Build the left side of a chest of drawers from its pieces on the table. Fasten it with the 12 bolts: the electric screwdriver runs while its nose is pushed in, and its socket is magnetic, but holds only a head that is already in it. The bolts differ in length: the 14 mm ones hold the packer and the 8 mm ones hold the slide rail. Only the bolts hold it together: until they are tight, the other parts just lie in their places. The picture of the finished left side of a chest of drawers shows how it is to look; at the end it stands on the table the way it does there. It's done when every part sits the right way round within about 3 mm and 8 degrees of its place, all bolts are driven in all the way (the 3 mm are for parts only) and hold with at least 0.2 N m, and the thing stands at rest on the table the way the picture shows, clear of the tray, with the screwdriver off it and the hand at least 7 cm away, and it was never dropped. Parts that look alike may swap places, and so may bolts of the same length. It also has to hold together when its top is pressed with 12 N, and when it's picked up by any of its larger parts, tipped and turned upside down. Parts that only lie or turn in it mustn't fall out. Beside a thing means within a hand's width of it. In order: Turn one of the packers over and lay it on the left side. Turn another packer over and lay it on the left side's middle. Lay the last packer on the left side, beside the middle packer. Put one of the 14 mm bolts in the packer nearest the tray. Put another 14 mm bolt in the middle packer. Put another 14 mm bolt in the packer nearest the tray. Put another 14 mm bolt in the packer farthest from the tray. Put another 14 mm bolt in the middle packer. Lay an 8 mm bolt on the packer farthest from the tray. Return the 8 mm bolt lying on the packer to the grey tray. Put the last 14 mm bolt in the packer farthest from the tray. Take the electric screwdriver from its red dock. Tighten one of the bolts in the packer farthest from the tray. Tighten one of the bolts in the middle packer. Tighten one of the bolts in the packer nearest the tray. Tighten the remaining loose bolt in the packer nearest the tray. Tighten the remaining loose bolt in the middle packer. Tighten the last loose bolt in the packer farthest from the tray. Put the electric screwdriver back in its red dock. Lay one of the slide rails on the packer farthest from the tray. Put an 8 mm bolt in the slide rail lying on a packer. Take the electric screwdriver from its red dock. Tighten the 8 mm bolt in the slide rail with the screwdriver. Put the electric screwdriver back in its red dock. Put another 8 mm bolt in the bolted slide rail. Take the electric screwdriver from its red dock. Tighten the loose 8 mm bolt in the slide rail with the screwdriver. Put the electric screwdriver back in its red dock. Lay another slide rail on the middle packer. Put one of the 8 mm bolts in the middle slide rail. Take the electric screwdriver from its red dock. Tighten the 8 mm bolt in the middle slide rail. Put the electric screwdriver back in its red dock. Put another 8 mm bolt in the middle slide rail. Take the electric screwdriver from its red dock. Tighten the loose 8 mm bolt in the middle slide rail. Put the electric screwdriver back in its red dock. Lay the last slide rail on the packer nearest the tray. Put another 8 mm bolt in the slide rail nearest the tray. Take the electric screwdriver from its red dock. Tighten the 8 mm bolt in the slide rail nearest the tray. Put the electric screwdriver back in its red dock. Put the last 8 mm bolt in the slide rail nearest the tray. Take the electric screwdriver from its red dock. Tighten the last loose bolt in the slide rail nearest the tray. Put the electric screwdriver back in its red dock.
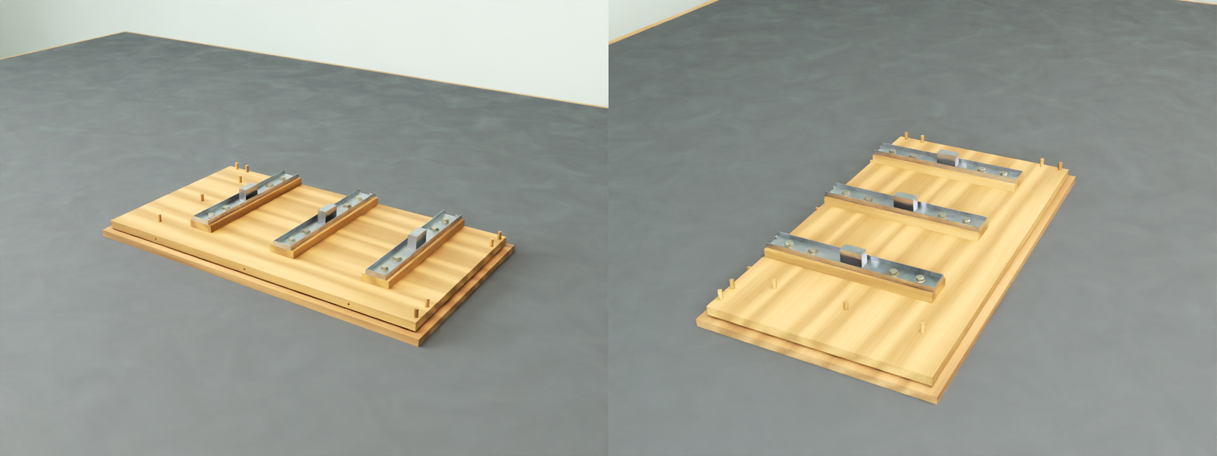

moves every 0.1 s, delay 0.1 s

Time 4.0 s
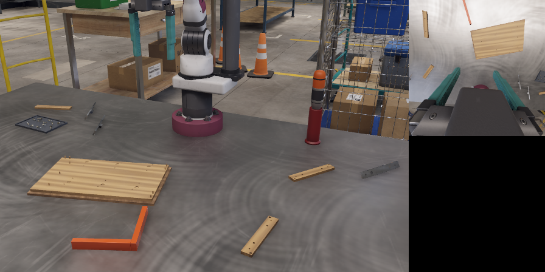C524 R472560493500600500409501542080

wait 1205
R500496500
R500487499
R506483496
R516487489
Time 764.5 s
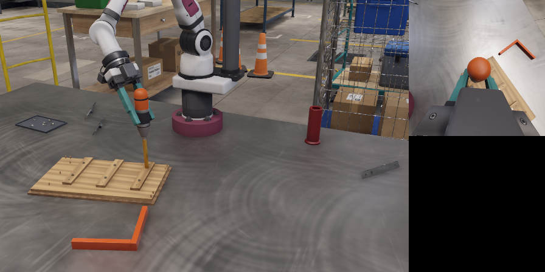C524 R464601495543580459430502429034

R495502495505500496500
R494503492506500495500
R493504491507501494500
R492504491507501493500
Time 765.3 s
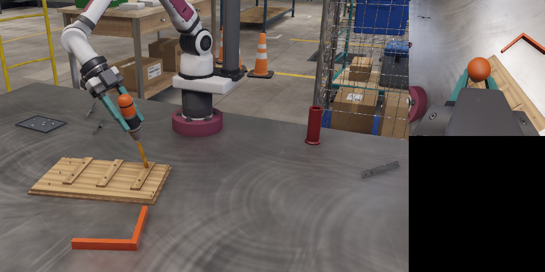C524 R458602489558577475433528431034

R494505493504501495500
R496505495503501496500
R498504496502501497500
R499502498
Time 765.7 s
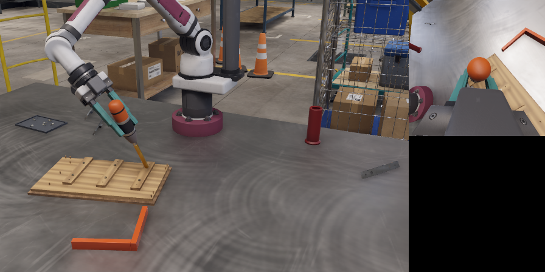C524 R455603486564575481435539434034

R500500499
R500498500499500500500
R501497500
R500495500
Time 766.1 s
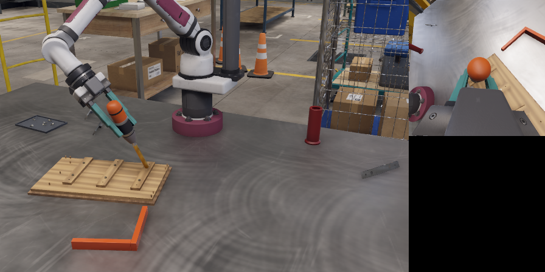C524 R455603486564574481435539435034

R500491500
R499483500
R502474500500499500500
R512467505499496501500
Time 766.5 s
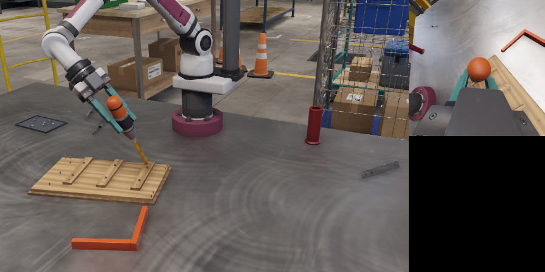C524 R455598486564574481435539434034

R523466511498493502500
R533471516497490502500
R540478519497487502500
R543482520497486502500
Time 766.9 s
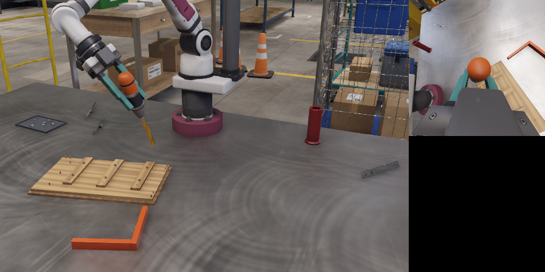C524 R466585491563576485441533426034

R545484521497485502500
R545486521497484502500
R544488521496483502500
R546490523496482502500
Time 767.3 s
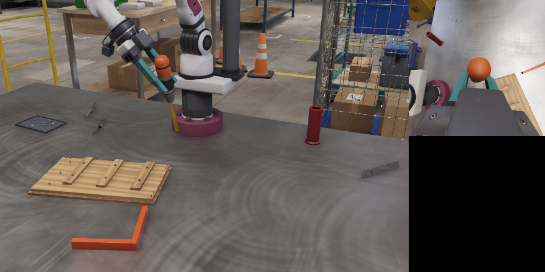C524 R485579500561579495458527413034

R548491525496482501500
R547491525496482501500
R547490524496481500500
R548489523497481500500
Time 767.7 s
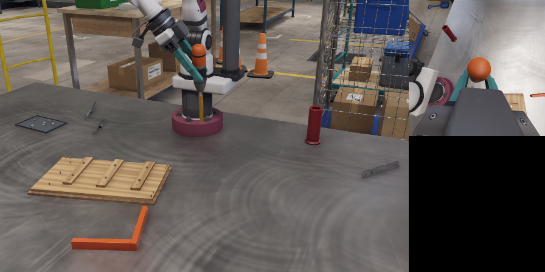C524 R508575512558581507485519403034

R548488522497481499500
R547489523497480498500
R547490524497480498500
R547490522497481498500
